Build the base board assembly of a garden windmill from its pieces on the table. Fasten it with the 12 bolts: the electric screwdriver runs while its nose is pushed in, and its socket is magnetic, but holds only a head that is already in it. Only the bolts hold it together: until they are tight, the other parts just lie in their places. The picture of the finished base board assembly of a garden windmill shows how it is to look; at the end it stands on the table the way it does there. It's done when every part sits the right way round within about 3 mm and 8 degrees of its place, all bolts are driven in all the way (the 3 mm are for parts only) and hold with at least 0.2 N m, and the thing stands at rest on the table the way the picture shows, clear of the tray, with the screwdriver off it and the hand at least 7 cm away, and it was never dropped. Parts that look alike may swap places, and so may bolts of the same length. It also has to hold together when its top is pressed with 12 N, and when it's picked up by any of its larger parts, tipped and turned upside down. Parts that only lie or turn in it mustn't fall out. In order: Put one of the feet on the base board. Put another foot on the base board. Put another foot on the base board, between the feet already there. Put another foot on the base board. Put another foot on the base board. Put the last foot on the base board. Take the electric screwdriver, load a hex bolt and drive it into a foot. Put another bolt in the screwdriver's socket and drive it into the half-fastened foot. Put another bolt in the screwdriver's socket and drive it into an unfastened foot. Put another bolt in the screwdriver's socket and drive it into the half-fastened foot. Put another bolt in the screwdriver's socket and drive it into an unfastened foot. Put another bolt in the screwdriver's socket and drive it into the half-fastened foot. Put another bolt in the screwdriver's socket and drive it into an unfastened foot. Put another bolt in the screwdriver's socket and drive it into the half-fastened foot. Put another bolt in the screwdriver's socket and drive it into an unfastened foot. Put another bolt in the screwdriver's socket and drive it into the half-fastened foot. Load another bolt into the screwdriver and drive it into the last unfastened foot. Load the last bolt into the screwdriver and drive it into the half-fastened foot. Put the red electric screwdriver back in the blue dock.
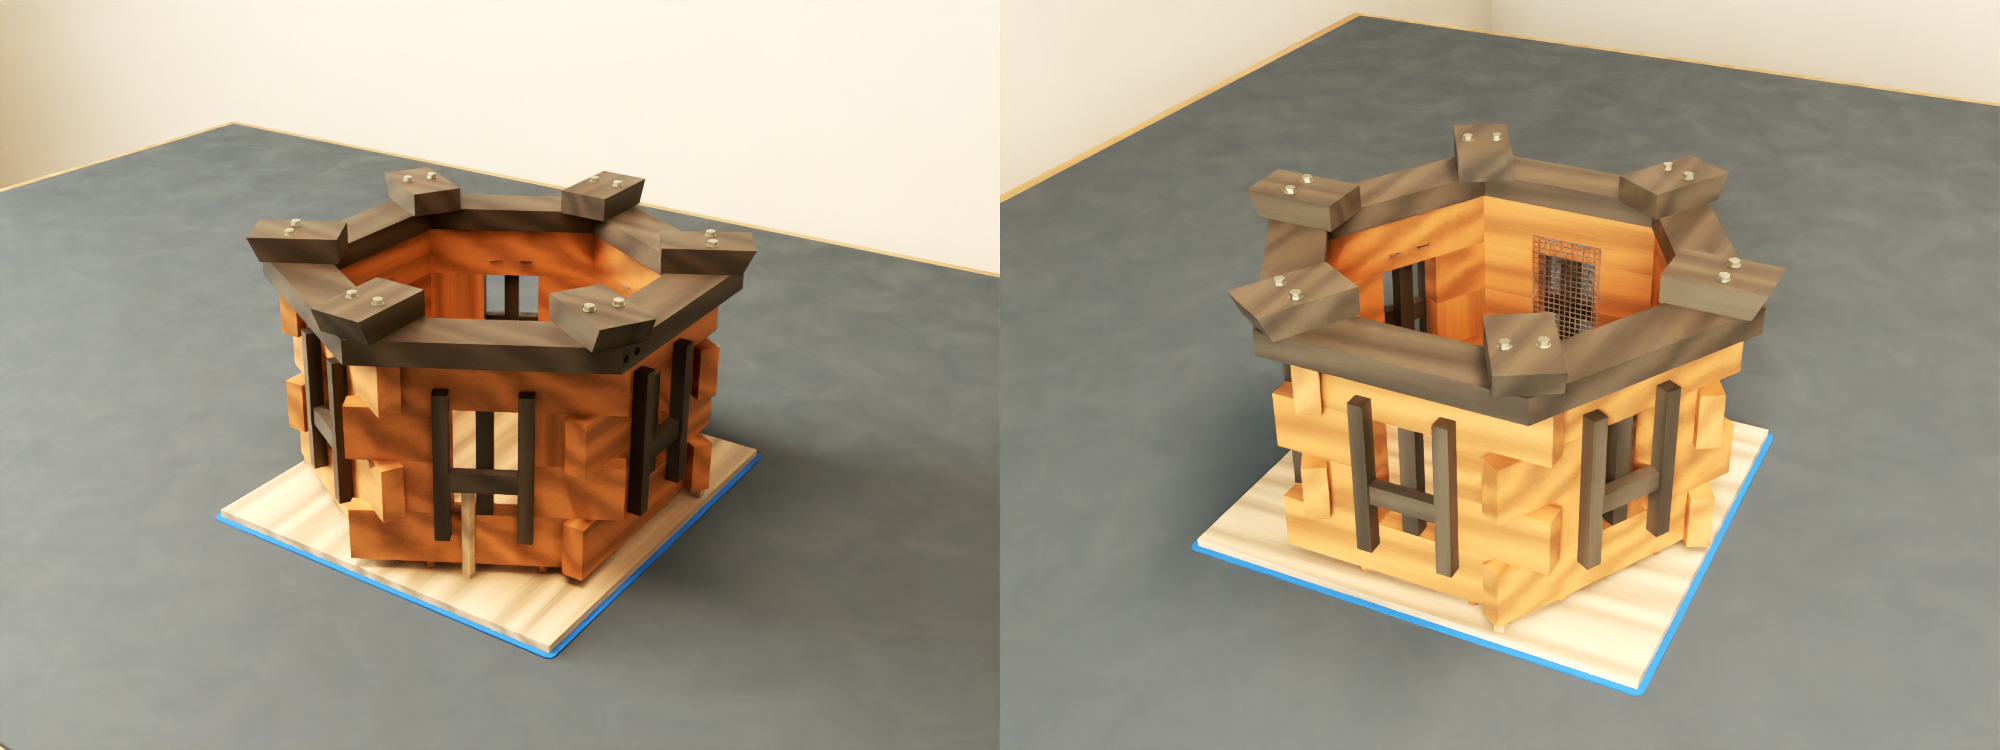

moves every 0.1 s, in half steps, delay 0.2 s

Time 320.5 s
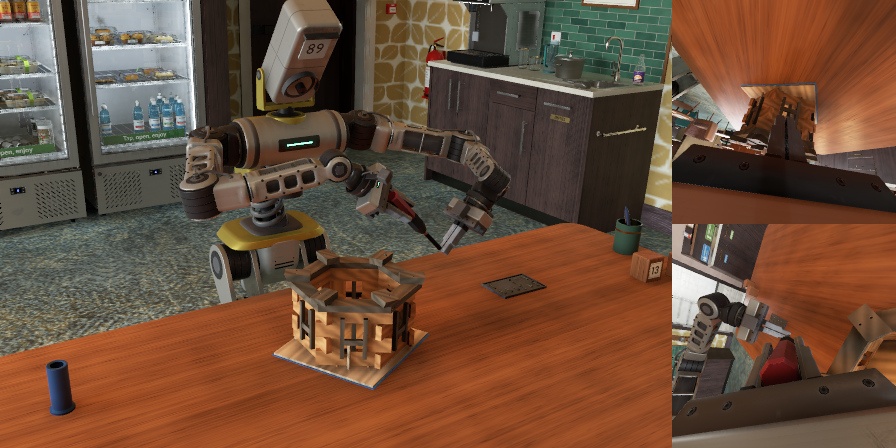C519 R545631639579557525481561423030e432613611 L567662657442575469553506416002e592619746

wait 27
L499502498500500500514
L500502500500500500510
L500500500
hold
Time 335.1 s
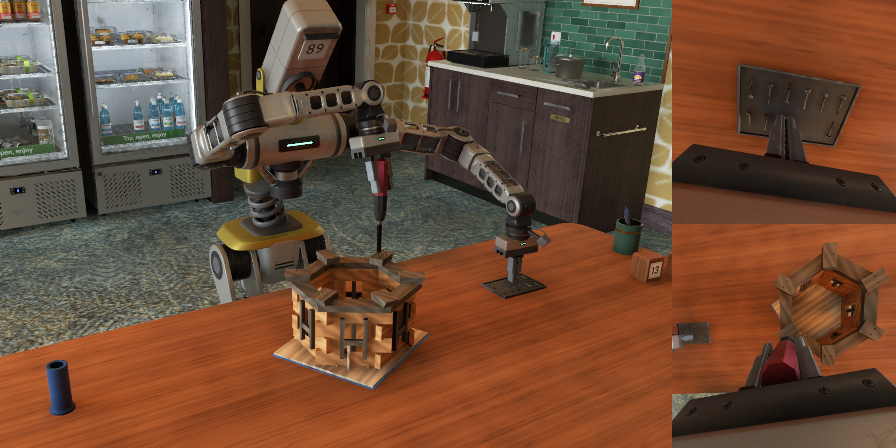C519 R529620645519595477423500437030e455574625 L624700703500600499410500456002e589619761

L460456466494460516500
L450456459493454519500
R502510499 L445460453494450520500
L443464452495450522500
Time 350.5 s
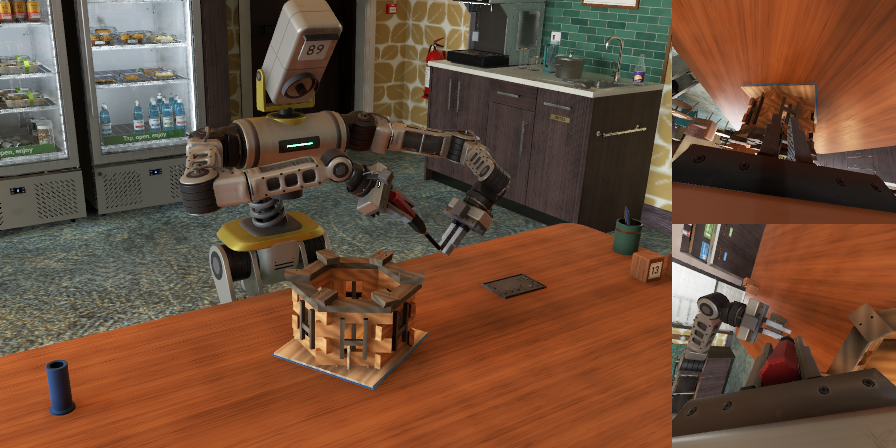C519 R545631639578557526480561423030e432611611 L567661657442575468554505416012e592619747

R473470499493500510500 L549498530491522480500
R461458500490502516500e485444500 L561508536488530475500
R446448503485502520500 L565518541488538470500e500490513
R436442505483502525500e485430505 L566526542488542468500
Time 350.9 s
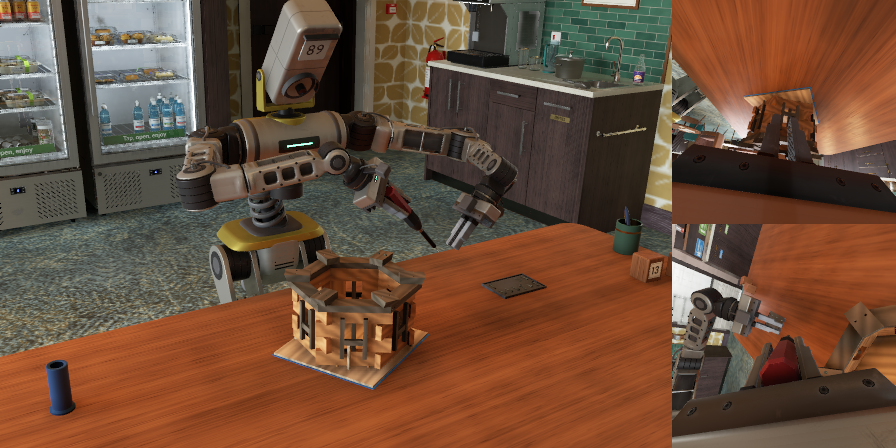C519 R541627638575561524478558422030e431607610 L575660662446579470544496410012e592617749

R433442507481502526500 L568530542488544468500
R433454508480502529500 L568538542492546468500
R435458512480502529500 L567536540492546468500
R437464516480502529500 L566538538493546470500
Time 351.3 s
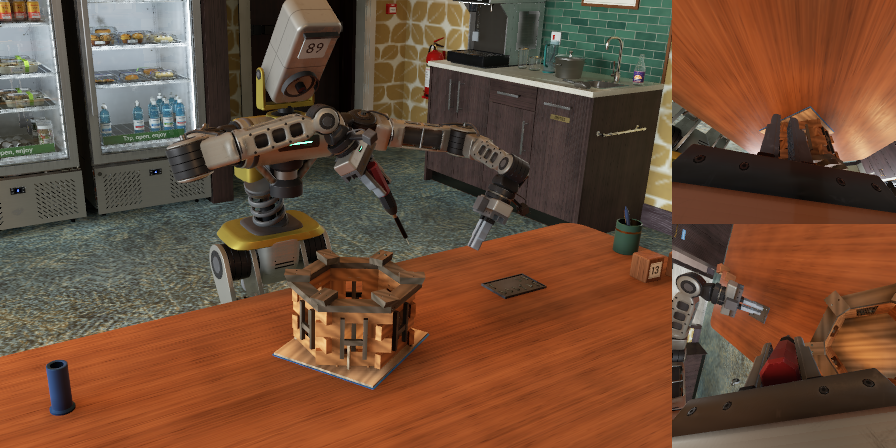C519 R528616640563577514467542416030e427592611 L590665671458588477512480403012e591615752

R437472516481502526500 L564540539496548471500
R439482515481502526500 L564542539496548473500
R440494514481504526500 L564542539499548474500
R449502514484502523500 L561542538502550475500
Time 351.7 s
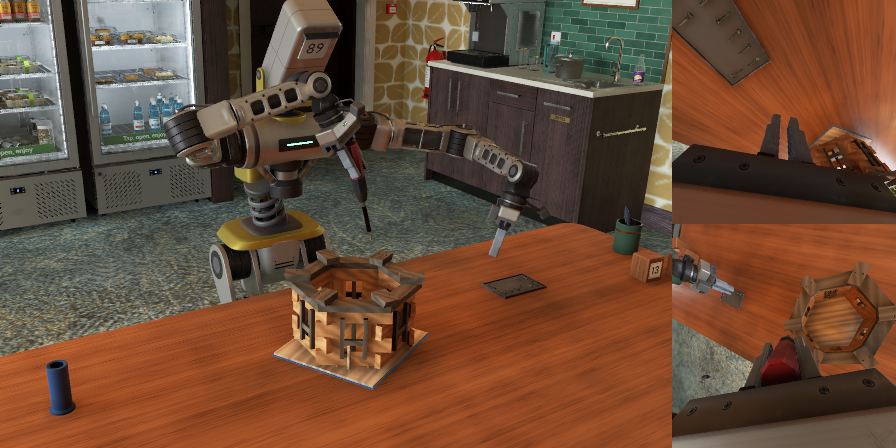C519 R514608643545589501459521411030e426579615 L605674679472595485472477407012e591616753

R464510512488500517500 L561546536502550475500
R477514506492502512500e500488509 L558548535503548477500
R488512503 L553548533506546480500
R495506503 L546546527505540482500e501506493
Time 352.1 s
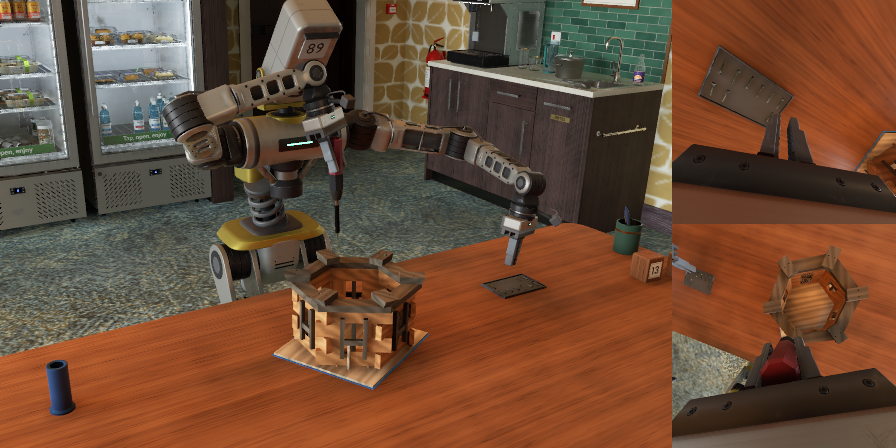C519 R503608646529595489455503411030e426573618 L619683688486599493436486424012e591618753

L533542520504530485500
L521532512502520490500
L509522505501510497500
L503512503501504497500
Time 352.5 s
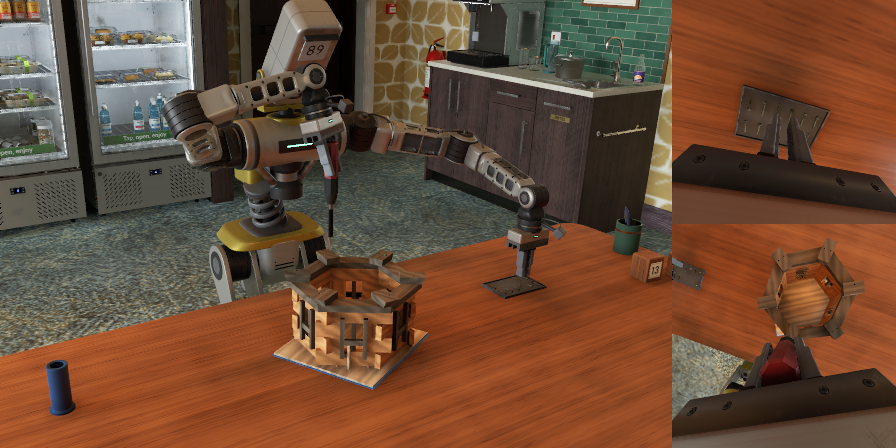C519 R501610646526596487455501411030e425573618 L629694694498600499416498447012e591620752

hold
L500500500
L500500500
hold
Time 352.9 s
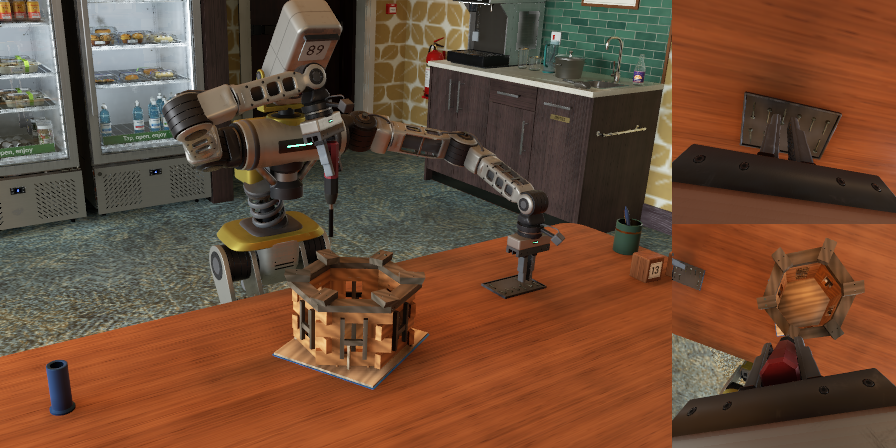C519 R501610646527596487455501411030e425573618 L630697695500600500413500451012e591621752

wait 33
R500502500 L500504500
R500506500 L500512500500502500500
R500510500 L499518498
R500512500 L501518497500504500500
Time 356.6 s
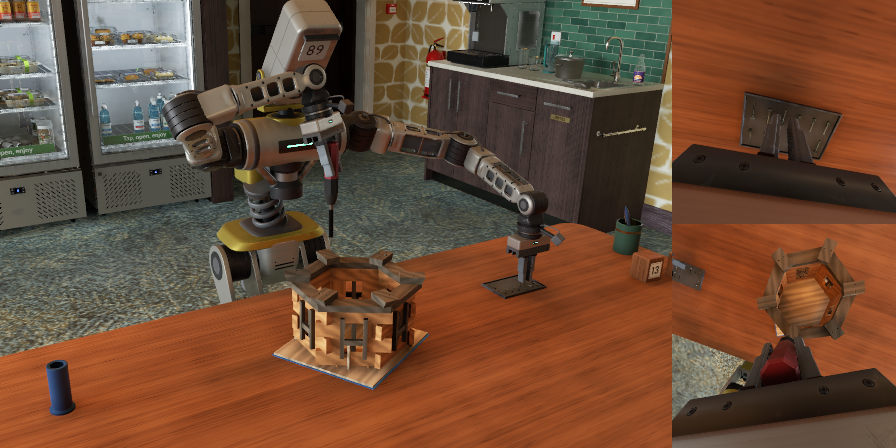C519 R501611646527596487455501411030e425573618 L630697695500600500413500451012e591621752

R498510501 L502516499
R498508501 L500514500
R500504500498502501500 L500510500
R500502500498508501500 L500510500
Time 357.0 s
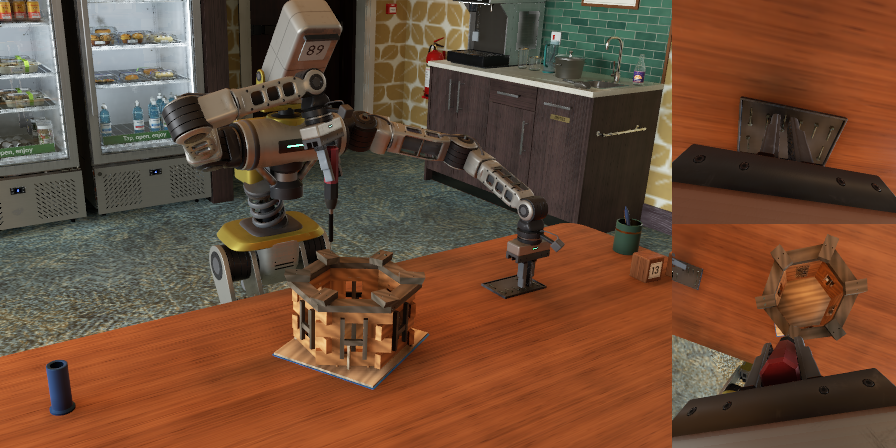C519 R501613646527596487455501411030e425574618 L630701694500600500412500453012e591623750

R500502500500514500500 L500508500
R498502501500516500500
R499500498500516500500
R501500497500514500500
